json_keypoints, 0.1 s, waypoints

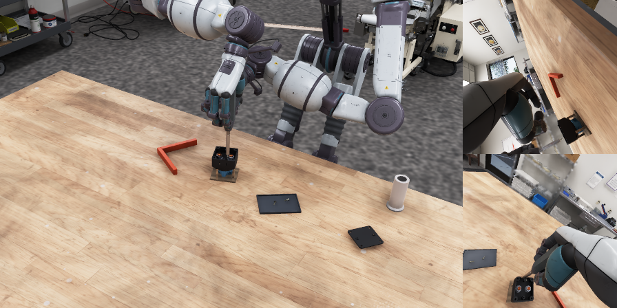R 702 28 971, -2 1 -100, 100 0 -2, 24, tips 15 33 153, 35 78 154, 9 77 155. L 560 -86 878, 83 48 -28, -48 88 6, 1, tips 24 -42 134, 27 -74 135, 8 -54 93. Base. Camera 1772 676 1699, -71 -42 -56, -52 85 3
{"right": {"points": [704.3, 27.4, 1091.3, 679.9, 28.0, 971.8, 723.9, 28.1, 970.9], "thumb": [15.3, 33.1, 152.7], "index": [34.5, 77.5, 154.1], "middle": [9.2, 77.4, 154.5]}, "left": {"points": [459.9, -142.8, 911.2, 554.8, -76.4, 878.3, 565.0, -94.9, 877.1], "thumb": [24.1, -42.5, 133.5], "index": [26.9, -74.2, 135.5], "middle": [8.2, -53.9, 92.7]}, "base": [0.0, 0.0, 0.000]}

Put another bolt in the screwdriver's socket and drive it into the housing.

{"right": {"points": [703.8, 27.1, 1092.4, 687.2, 27.8, 972.7, 715.7, 27.8, 972.1], "thumb": [20.4, 65.0, 141.7], "index": [31.4, 62.6, 149.1], "middle": [7.6, 61.3, 147.4]}, "left": {"points": [459.6, -142.8, 911.3, 554.5, -76.3, 878.5, 564.8, -94.9, 877.2], "thumb": [24.1, -42.1, 133.9], "index": [26.9, -74.2, 135.4], "middle": [8.1, -54.0, 92.9]}, "base": [-0.1, 0.0, 0.000]}
